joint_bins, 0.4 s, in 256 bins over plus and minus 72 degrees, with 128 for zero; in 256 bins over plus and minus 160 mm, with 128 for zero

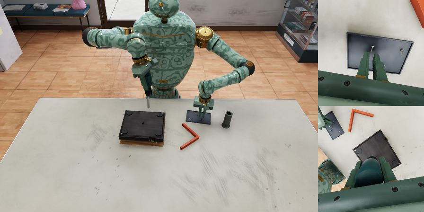R joints 127 26 -94 87 144 -100 27, 539 -69 334, 10 23 -97, 91 -41 0, 37. L joints 71 54 -77 119 -145 106 16, 426 235 32, 0 0 -100, -24 -97 0, 10. Torso joints 247. Base. Camera 1397 13 991, -73 -3 -68, -3 100 0

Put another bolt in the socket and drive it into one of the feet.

128 128 128 128 128 128 128 64 128 128 128 127 128 128 128 21 128 128 128 128
